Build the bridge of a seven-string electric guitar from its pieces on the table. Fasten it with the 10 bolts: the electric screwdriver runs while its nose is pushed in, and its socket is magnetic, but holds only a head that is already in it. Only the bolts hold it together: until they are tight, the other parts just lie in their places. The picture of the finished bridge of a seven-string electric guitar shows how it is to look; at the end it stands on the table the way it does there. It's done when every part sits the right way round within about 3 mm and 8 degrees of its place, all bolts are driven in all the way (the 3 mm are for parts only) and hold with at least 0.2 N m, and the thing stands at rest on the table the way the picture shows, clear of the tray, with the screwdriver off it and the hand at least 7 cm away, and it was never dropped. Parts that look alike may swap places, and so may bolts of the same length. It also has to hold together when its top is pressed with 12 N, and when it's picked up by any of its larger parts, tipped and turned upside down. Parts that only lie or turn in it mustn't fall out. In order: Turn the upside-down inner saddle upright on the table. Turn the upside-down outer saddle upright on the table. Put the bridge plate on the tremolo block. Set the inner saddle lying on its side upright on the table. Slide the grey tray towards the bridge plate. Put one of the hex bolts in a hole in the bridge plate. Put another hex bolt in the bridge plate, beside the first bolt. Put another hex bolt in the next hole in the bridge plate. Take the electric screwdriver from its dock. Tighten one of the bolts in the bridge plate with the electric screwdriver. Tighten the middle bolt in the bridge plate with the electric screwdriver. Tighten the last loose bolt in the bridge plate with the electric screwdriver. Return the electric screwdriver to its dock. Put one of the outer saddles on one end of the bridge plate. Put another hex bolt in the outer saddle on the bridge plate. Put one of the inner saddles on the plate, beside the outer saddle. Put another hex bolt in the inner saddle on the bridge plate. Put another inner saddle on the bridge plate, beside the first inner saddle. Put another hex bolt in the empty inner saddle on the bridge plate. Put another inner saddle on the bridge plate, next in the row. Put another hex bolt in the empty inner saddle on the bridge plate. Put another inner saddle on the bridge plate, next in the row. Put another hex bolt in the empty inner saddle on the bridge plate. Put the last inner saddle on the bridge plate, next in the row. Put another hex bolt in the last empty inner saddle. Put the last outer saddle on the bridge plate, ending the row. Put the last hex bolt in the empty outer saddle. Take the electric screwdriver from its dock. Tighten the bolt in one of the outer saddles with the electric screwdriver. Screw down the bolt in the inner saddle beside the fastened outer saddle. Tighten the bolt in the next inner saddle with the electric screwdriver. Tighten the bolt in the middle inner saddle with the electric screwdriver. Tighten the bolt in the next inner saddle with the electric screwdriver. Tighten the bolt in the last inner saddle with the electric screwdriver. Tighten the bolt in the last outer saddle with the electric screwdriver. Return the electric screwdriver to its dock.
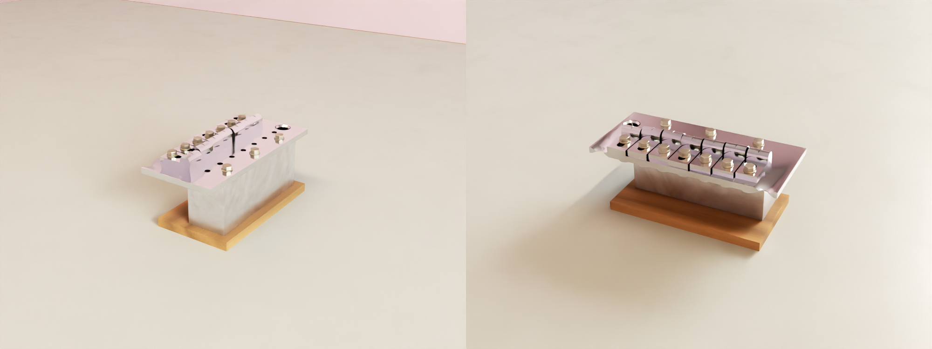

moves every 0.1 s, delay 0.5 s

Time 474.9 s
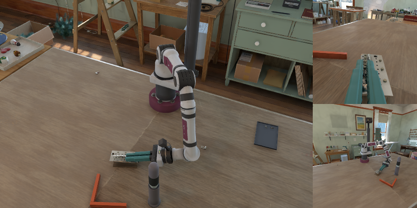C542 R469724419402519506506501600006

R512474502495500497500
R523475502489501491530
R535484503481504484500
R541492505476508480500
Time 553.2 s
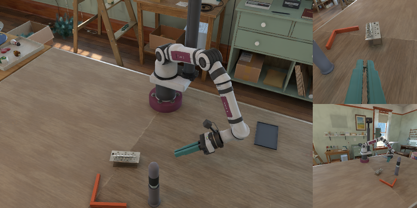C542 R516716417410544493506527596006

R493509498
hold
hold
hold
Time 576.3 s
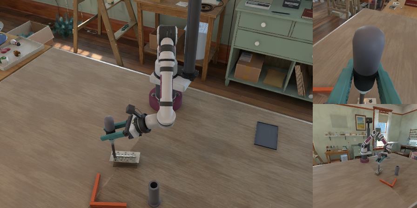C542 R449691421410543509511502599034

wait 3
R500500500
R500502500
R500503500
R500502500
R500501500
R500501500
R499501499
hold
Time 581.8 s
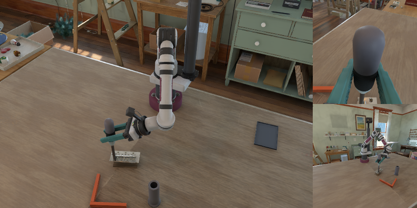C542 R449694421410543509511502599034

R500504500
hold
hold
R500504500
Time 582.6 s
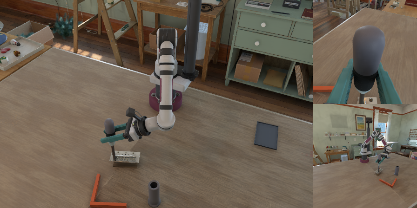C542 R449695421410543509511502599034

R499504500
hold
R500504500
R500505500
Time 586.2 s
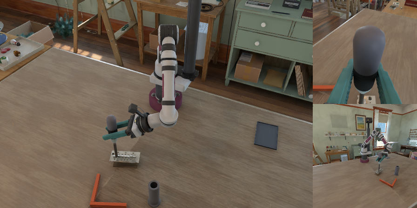C542 R452691421410543509511502599034

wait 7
R500501500
R500502500
R500503500
hold
R500501500
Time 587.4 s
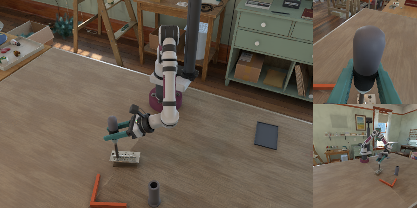C542 R452691421410543509511502599034

R500502500
hold
R500502500
R500501500
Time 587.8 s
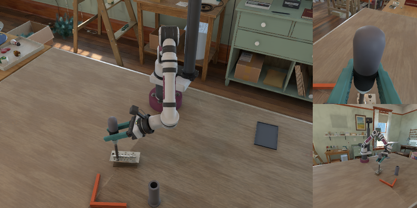C542 R452692421410543509511501599034

R500499500
hold
hold
hold
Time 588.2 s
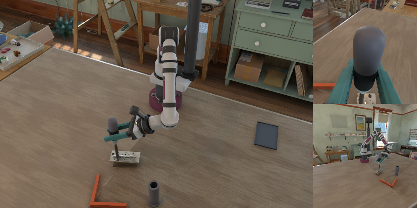C542 R452693421410543509511501599034

hold
hold
hold
hold
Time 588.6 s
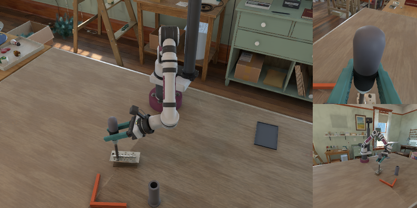C542 R452692421410543509511501599034

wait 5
R500501500
R500502500
R500503500
R500503500
R500504500
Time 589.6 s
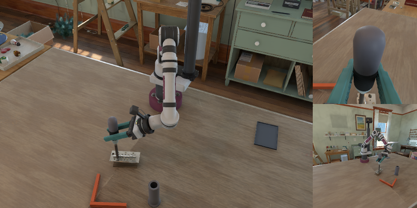C542 R452692421410543509511501599034

hold
R500504499
hold
R500503500
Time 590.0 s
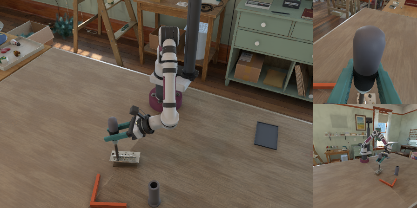C542 R452693421410543509511501599034

R500503500
R500503500
R500503500
hold
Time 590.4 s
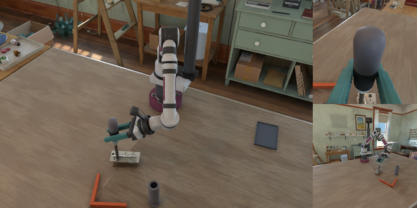C542 R452694421410543509511501599034

hold
hold
hold
hold
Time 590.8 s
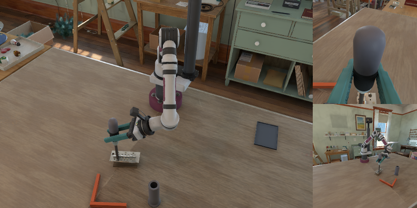C542 R452694421410543509511501599034

R500503500
hold
hold
hold
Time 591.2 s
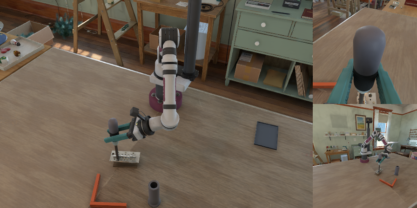C542 R452694421410543509511501599034

R500503499
hold
R500503500
R499504500
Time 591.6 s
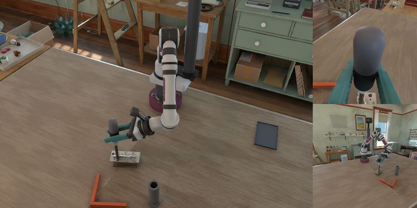C542 R452694421410543509511501599034

hold
hold
R500504500
hold
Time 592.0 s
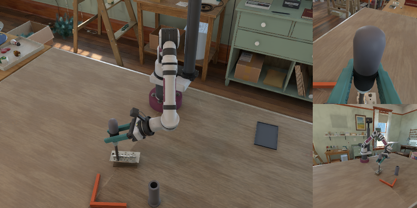C542 R452694421410543509511501599034

hold
R500504500
hold
R500504500
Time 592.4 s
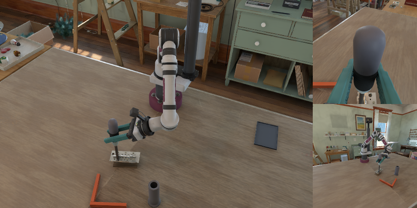C542 R452695421410543509511501599034

hold
R499504500
R499505500
hold
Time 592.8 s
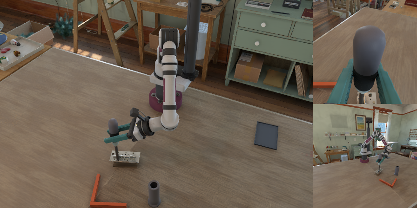C542 R452695421410543509511501599034

hold
R500505501
hold
R500505500
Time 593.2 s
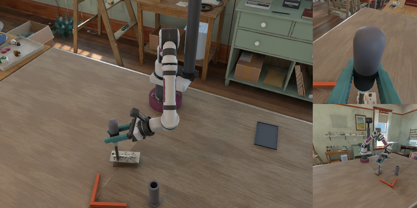C542 R452695421410543509511501599034

hold
R500506501
R500506501
R500500500500500500500
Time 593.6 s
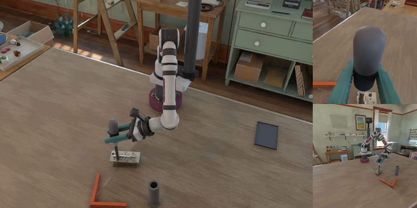C542 R452695421410543509511501599034

hold
R500501500500500499500
hold
hold
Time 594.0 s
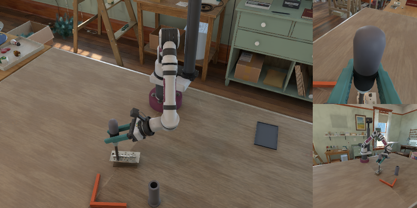C542 R452695421410542508510501600034

hold
hold
hold
hold
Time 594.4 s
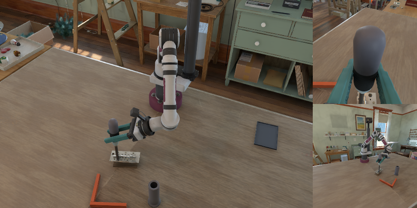C542 R452695421410542508510501600034

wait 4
R500501500
R500500500
R500499501499501499500
R500496501
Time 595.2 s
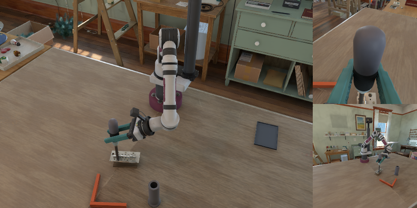C542 R452695421410542509510501600034

R501493500
R504490499500500500500
R506492499
R507496499
R506499500
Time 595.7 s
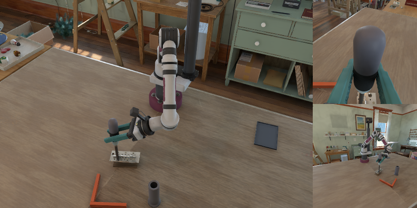C542 R452694421410543509510501599034

R504501500
R502502500
hold
hold
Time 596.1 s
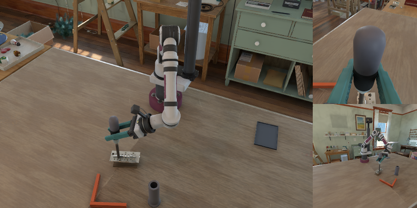C542 R453692421410543509511502599034

hold
hold
hold
hold
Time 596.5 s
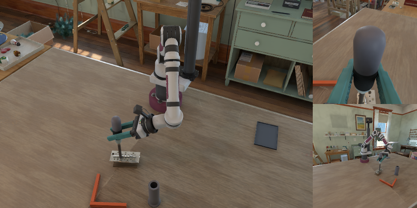C542 R456692421410543509511502599034

hold
hold
hold
hold
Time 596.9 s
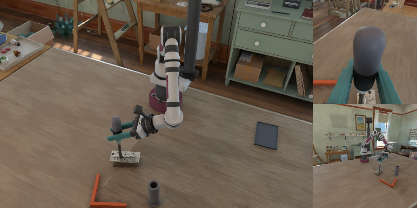C542 R456692421410543509511502599034

R500500500
R500501500
R500502500
R500502500
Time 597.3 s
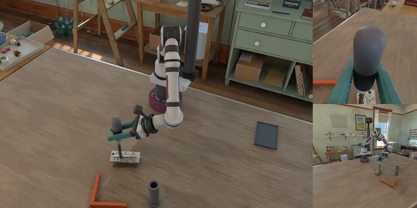C542 R456692421410543509511502599034

hold
R500502500
hold
R500502500
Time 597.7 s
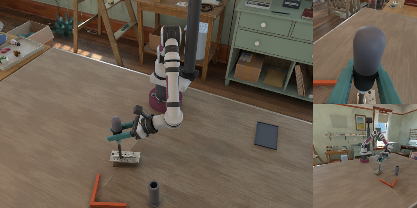C542 R456692421410543509511502599034

hold
R500500500
R500499500
hold
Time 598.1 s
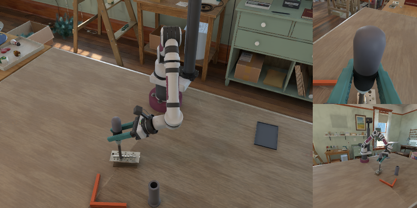C542 R456692421410543509511502599034

hold
hold
hold
hold
hold
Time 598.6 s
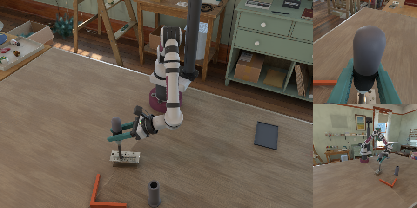C542 R456692421410543509511502599034

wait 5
R500501501
R501502501
R501503501
R500503500
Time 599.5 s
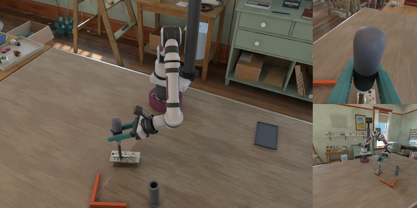C542 R456692421410543509511502599034

R500503500
R500504501
R500504500
R500503500
R500503500
